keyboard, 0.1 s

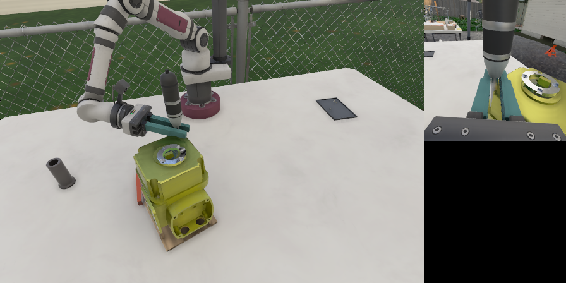R -84 353 452, 96 15 -23, -24 0 -97, 14. Camera 561, -2 65 76, 100 4 0

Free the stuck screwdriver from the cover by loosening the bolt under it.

> q2
